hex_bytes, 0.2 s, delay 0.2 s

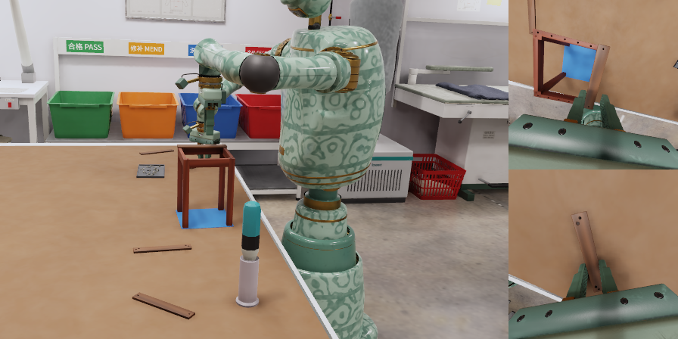R -163 574 2031, 0 100 0, -84 0 54, 22. L -113 342 1538, 0 100 0, -25 0 97, 27. Base. Camera 588, 1 28 96, 100 -5 0

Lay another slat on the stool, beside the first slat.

8077F67977F38157E4DA4800800800800800800C19800800800
